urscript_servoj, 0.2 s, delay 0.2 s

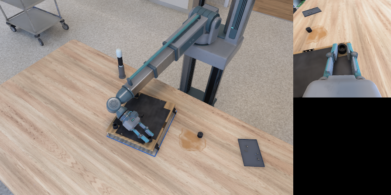R joints 7 79 141 143 64 -92 76, 771 112 90, -1 91 -42, 100 1 0, 26. Torso joints 605. Base. Camera 1215 450 1032, -52 -40 -76, -59 80 -2
servoj([0.1293, 1.3703, 0.141, 0.143, 1.1164, -1.6083, 1.3293])
rq_move(186)
set_torso([0.605])
set_base([0.000, 0.000, 0.0000])

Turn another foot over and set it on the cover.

servoj([0.1317, 1.3617, 0.142, 0.144, 1.1155, -1.6068, 1.3204])
rq_move(255)
